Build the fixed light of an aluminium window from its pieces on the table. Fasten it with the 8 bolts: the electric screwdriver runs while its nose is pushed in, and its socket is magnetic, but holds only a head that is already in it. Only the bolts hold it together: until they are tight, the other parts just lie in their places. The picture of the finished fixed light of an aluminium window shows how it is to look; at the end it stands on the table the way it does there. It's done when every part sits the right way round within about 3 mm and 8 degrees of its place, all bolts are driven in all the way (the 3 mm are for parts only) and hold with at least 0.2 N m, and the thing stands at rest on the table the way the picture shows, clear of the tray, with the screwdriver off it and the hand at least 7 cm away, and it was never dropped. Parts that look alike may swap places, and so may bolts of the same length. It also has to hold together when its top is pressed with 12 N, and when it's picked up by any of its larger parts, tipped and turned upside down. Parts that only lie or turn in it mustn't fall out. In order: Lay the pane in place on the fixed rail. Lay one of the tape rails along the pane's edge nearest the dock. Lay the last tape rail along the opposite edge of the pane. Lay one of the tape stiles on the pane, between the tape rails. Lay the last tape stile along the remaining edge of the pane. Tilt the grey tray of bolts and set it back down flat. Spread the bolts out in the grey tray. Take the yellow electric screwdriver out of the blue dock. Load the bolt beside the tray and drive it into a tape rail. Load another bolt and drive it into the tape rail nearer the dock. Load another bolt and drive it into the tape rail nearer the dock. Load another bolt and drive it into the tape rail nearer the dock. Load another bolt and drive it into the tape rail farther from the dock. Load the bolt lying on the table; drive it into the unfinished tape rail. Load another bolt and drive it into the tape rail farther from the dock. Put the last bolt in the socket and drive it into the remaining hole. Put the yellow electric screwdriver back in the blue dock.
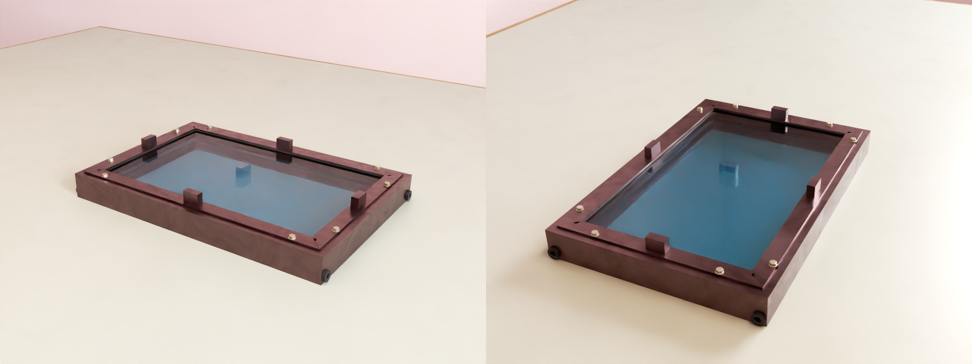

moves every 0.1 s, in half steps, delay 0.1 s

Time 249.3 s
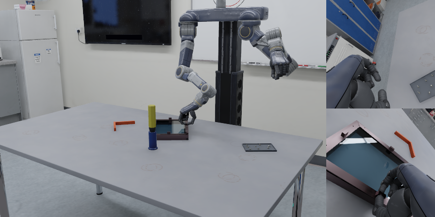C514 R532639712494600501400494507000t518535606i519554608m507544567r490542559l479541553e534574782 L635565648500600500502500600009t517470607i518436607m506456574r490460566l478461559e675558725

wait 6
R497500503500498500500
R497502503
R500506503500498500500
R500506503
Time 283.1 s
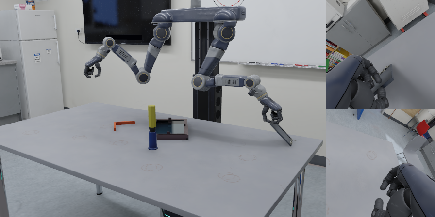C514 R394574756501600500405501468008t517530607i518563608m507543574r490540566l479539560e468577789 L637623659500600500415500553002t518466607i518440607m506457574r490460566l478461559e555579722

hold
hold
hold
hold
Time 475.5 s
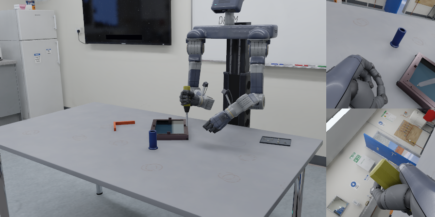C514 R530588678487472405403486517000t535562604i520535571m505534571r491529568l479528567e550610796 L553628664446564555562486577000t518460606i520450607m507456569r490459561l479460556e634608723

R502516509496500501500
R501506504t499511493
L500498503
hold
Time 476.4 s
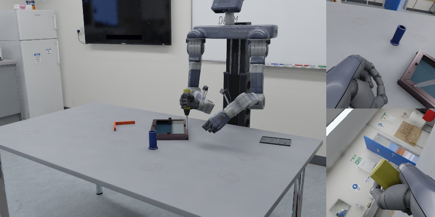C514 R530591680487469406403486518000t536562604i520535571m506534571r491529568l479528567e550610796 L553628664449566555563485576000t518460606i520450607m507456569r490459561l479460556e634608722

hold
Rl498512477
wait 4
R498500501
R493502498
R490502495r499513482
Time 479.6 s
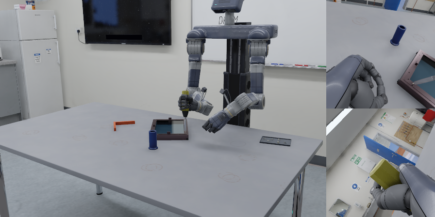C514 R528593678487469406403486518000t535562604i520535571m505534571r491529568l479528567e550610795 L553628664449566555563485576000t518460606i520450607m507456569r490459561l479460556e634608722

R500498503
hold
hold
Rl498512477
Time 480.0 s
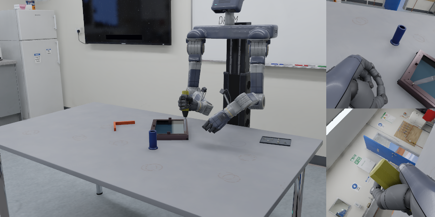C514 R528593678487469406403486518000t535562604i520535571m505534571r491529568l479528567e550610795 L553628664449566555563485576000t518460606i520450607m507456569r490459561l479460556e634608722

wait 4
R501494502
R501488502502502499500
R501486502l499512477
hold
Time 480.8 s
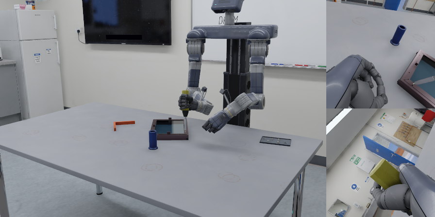C514 R528592678486470406403487519000t535562604i520535571m505534571r491529568l479528567e550610795 L553628664449566555563485576000t518460606i520450607m507456569r490459561l479460556e634608722

hold
hold
hold
hold
hold
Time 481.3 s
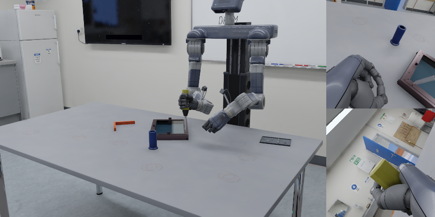C514 R528592678486469406403487519000t535562604i520535571m505534571r491529568l479528567e550610795 L553628664449566555563485576000t518460606i520450607m507456569r490459561l479460556e634608722

hold
Ri501509482
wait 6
R504500502
R508502501501498502500
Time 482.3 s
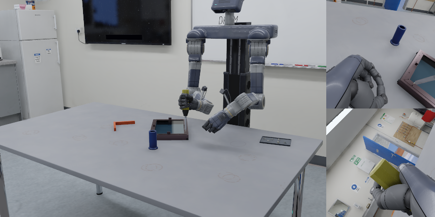C514 R528592678486469406403487519000t535562604i520535571m505534571r491529568l479528567e550610795 L553628664449566555563485576000t518460606i520450607m507456569r490459561l479460556e634608722

R510500499
hold
R501498502
hold
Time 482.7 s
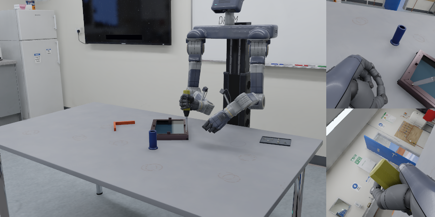C514 R530592678487469406403486518000t535562604i520535571m505534571r491529568l479528567e550610795 L553628664449566555563485576000t518460606i520450607m507456569r490459561l479460556e634608722

hold
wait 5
R501498504
R501500504
R501500502500502500500
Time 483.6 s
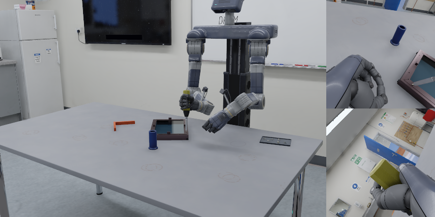C514 R530593678487469406403486518000t535562604i520535571m505534571r491529568l479528567e550610795 L553628664449566555563485576000t518460606i520450607m507456569r490459561l479460556e634608722

R501500502
R501500502l498512477
R498500501
R497500503
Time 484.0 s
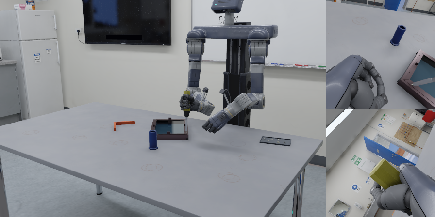C514 R530593678486469406403486519000t535562604i520535571m505534571r491529568l479528567e550610794 L553628664449566555563485576000t518460606i520450607m507456569r490459561l479460556e634608722

hold
hold
hold
R503500503l499512477
R504500502
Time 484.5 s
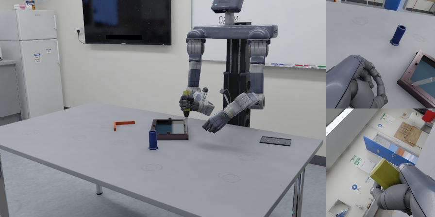C514 R529593678486469406403486519000t535562604i520535571m505534571r491529568l479528567e550610794 L553628664449566555563485576000t518460606i520450607m507456569r490459561l479460556e634608722

R504500502
hold
R501498504
R500496506
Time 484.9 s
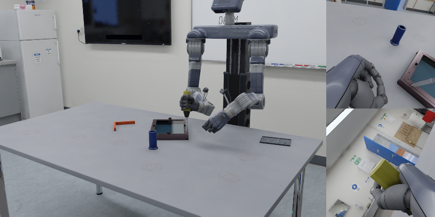C514 R530594678486469406403486519000t535562604i520535571m505534571r491529568l479528567e550610794 L553628664449566555563485576000t518460606i520450607m507456569r490459561l479460556e634608722

R500496506
R498498504
hold
R500498503
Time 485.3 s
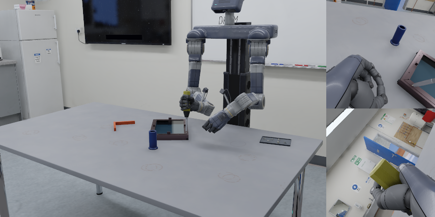C514 R530594679486469406403486519000t535562604i520535571m505534571r491529568l479528567e550610795 L553628664449566555563485576000t518460606i520450607m507456569r490459561l479460556e634608722

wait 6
R499498496504500499500t499511493
R499498483512500498500
R498498473517500499500
R497500471519500497500
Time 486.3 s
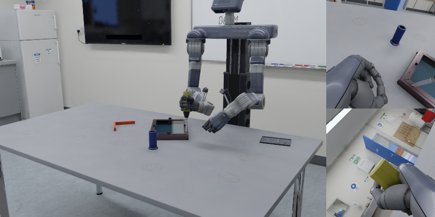C514 R529594677486472405403486518000t536562603i520535571m505534571r491529568l479528567e550610794 L553628664449566555563485576000t518460606i520450607m507456569r490459561l479460556e634608722

R499502480514498498500
hold
R498498501502500499500l498512477
hold
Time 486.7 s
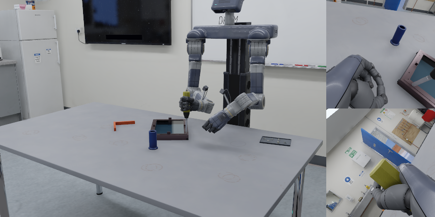C514 R529595672487481403402485516000t536562603i520535571m505534571r491529568l479528567e550610792 L553628664449566555563485576000t518460606i520450607m507456569r490459561l479460556e634608722

R501498504
R502498506m500510484
hold
R501498504
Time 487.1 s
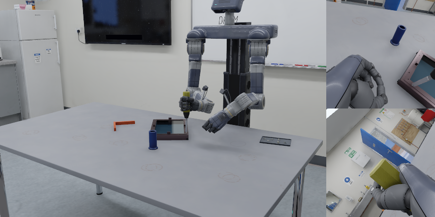C514 R529595673486481403402486516000t536562603i520535571m505534571r491529568l479528567e550610792 L553628664449566555563485576000t518460606i520450607m507456569r490459561l479460556e634608722

R501500504
Rl499512477
R500500497504500499500
R498502488509500498500
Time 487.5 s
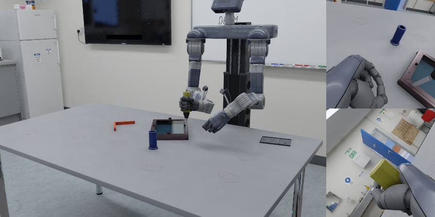C514 R529595673486480403402485517000t536562603i520535571m505534571r491529568l479528567e550610792 L553628664449566555563485576000t518460606i520450607m507456569r490459561l479460556e634608722

R496504480513500497500
R495504478516500497500t498511494
R495504478514500498500
R496506480513500497500
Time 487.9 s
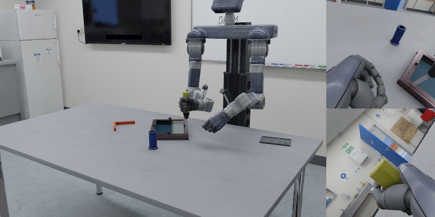C514 R528596668486490401402485515000t536562604i520535571m505534571r491529568l479528567e549609788 L553628664449566555563485576000t518460606i520450607m507456569r490459561l479460556e634608722

R496506483512500498500m500510483
R499504490
R500502497
R500502500t498512492
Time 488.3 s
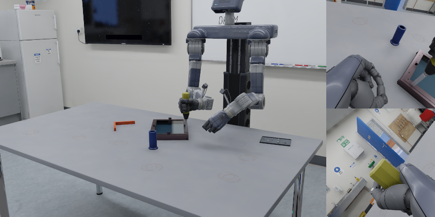C514 R528598665486498401402485514000t536562604i520535571m505534571r491529568l479528567e549608786 L553628664449566555563485576000t518460606i520450607m507456569r490459561l479460556e634608722

R500504500
hold
R501504502
R500504503
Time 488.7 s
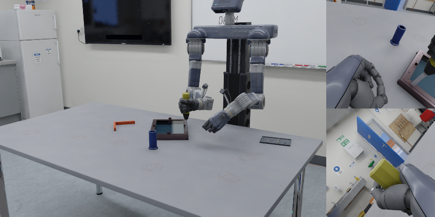C514 R528598665486499401402485514000t536562604i520535571m505534571r491529568l479528567e549608786 L553628665449566555563485576000t518460606i520450607m507456569r490459561l479460556e634608722

R500504503
R500504503
hold
R500504503t498511493
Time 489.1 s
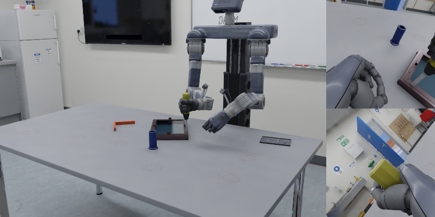C514 R528598665486498401402485514000t536562604i520535571m505534571r491529568l479528567e549608786 L553628665449566555563485576000t518460606i520450607m507456569r490459561l479460556e634608722

Rr498513482
R500506503
Ri501509481
hold
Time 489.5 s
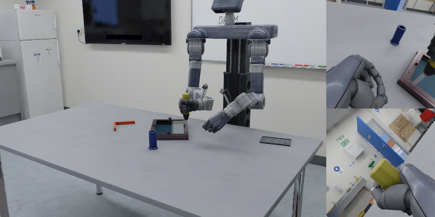C514 R528599665486498401402485514000t536562604i520535571m505534571r491529568l479528567e549608786 L553628665449566555563485576000t518460606i520450607m507456569r490459561l479460556e634608722

hold
R500506503
hold
R498506501l498512477
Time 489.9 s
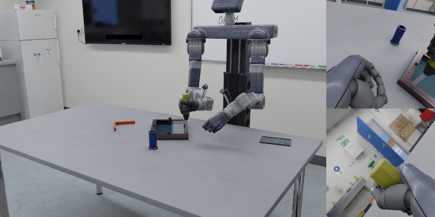C514 R528599665486498401402485514000t536562604i520535571m505534571r491529568l479528567e549608786 L553628665449566555563485576000t518460606i520450607m507456569r490459561l479460556e634608722

hold
Rr499513482
R501506502
hold
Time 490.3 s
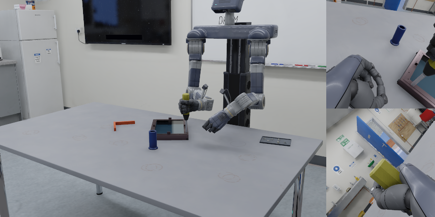C514 R528599665486499401402485514000t536562604i520535571m505534571r491529568l479528567e549608786 L553628665449566555563485576000t518460606i520450607m507456569r490459561l479460556e634608722

R500504503
hold
hold
Rl499512477
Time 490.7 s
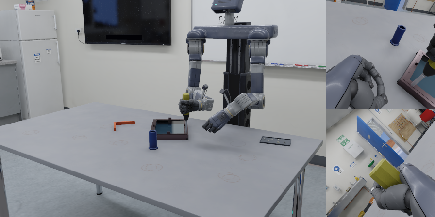C514 R528599665486499401402485514000t536562604i520535571m505534571r491529568l479528567e549608786 L553628665449566555563485576000t518460606i520450607m507456569r490459561l479460556e634608722

hold
hold
hold
hold
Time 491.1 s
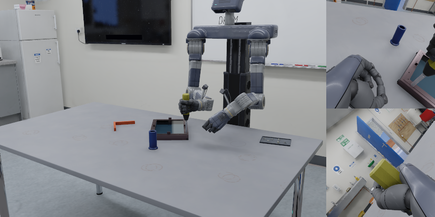C514 R528599665486499401402485514000t536562604i520535571m505534571r491529568l480528567e549608786 L553628665449566555563485576000t518460606i520450607m507456569r490459561l479460556e634608722

hold
hold
hold
hold
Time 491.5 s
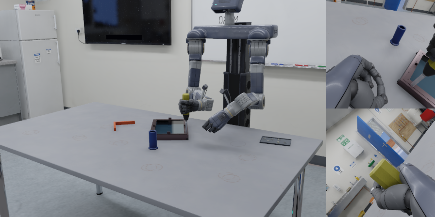C514 R528599665487499401402485513000t536562604i520535571m505534571r491529568l480528567e549608786 L553628665449566555563485576000t518460606i520450607m507456569r490459561l479460556e634608722

hold
hold
hold
hold
hold
hold
hold
Rl498512477
hold
Ri501509482
hold
Rt499511493
hold
hold
hold
hold
hold
hold
Rl499512477
Rt498511493
Rr498513483
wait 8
Rt497511494
hold
hold
Rl498512477
Rr499513482
hold
hold
Rt498512493
hold
hold
R501498504l499512477 L514498501496502498500
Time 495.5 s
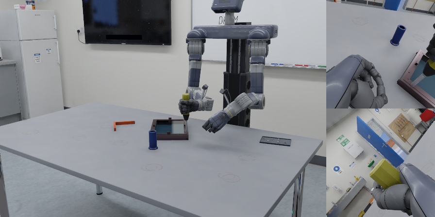C514 R528599665486499401402485514000t535562604i520535571m505534571r491529568l479528567e549608786 L553628665449566555563485576000t518460606i520450607m507456569r490459561l479460556e634608722

R502490509 L534494500490506495500
R505484509t499512492 L558492501482510491500
R508474506497498500500 L581490503478514490500
R523454499499492498500 L593488505476518487500
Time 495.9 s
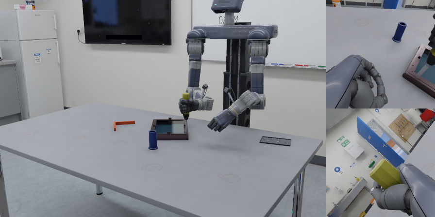C514 R528598665487497401402485514000t536562604i520535571m505534571r491529568l479528567e550609787 L563627664455573551566489574000t518460606i520450607m507456569r490459561l479460556e636608724

R538440489500484500500t498512492 L602488506473520484500
R550430484500476500500 L605490506471520485500
R557424484502472499500 L603492505471520485500
R563420481500472497500r498513482 L602492503473520484500
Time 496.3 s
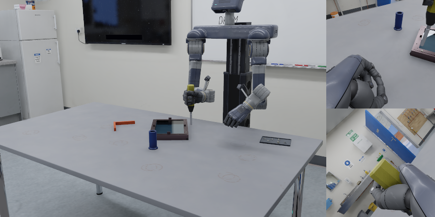C514 R539583662503496400401486497000t536562604i520535571m505534571r491529568l479528567e550608786 L588625664471588538576497565000t518460606i520450607m507456569r490459562l479460556e640610729

R567420480497474497500 L602488503473520484500
R570428483495478494500 L603488505471520485500t500500499i500499500m500500501r500500501
R569438486494482490500 L603490505473518486500t499502500i499495501m500500502r500500502l500500502
R555454490494488490500 L601494501476512487500t499505500i498492501m500500505r500501503l500502503
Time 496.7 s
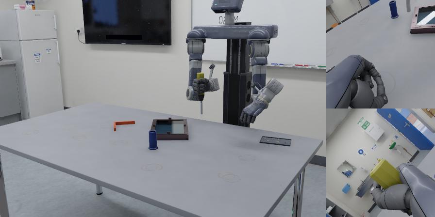C514 R553569658518492402402489482000t536562604i520535571m505534571r491529568l479528567e551607782 L608624664484596523583500555000t518460606i520449607m507456569r490459562l479460556e641610731

R539470496495492491500i500509481 L599500500476504487500i499493501r500501503
R518486500498494494500l498512477 L595512498482486491500r500500502l500500502
R504492502 L591522496489468499500i500498500r500500502l500500501
Rr499513482 L569526494498452507500
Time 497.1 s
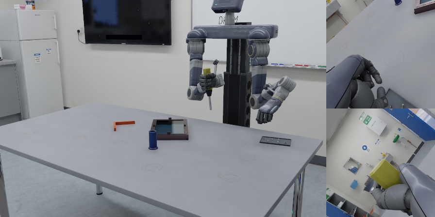C514 R561563656523487404403494477000t536562604i519535571m505534571r491529568l479528567e552605777 L632626662490599507578504562001t517465606i519441608m507456574r490460565l479461559e641611737

L540528492507442515500
L524530491511438517500
L516530491513438518500
Rt498511493 L512534493510442518500
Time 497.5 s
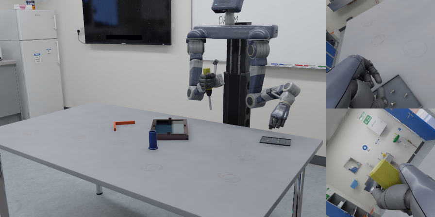C514 R560563656524487404403494477000t536562604i519535571m505534571r491529568l479528567e552605777 L638632660477597506548506588002t517465606i518441608m507456574r490460566l479461559e639611744

Ri501509482l499512477 L509538495509450516500
R501498504 L504540499505468509500
L503536503503488503500
L503522503500498500500
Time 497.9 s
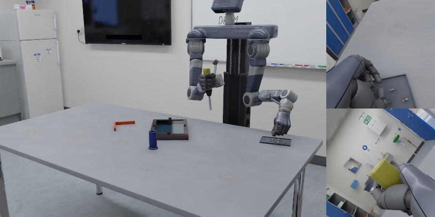C514 R561563657524487404403494477000t536562603i519535571m505534571r491529568l479528567e552605777 L639640659466594503519503598002t517465606i518441608m507456574r490460566l479461559e636611751

L501508502
hold
hold
hold
hold
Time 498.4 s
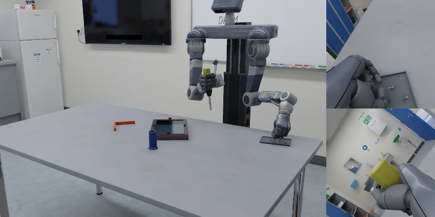C514 R561563657524487404403494477000t536562603i520535571m505534571r491529568l479528567e552605777 L640642659466594503519504598002t517465606i518441608m507456574r490460566l479461559e636611752

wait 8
Ri502509481
hold
hold
hold
hold
hold
Ri501509482
L498500504
L485508507500504500500
L475518511500506500500
L481520508500504500500
L491518505
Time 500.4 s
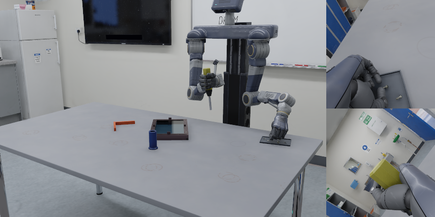C514 R561563657524487404403494477000t536562603i520535571m505534571r491529568l479528567e552605777 L636646660466594504521503598002t517465606i518441608m507456574r490460566l479461559e636610754

L497510503
L498502504
hold
L500498503
hold
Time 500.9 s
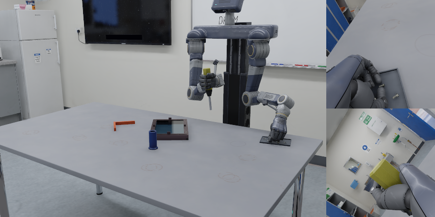C514 R561563657524487404403494477000t536562603i520535571m505534571r491529568l479528567e552605777 L636647660466594504522503598002t517465606i518441608m507456574r490460566l479461559e636610755

hold
L500500503
L498504501
L498506501500502500500
hold
Ri500509482 L498504501t500501501
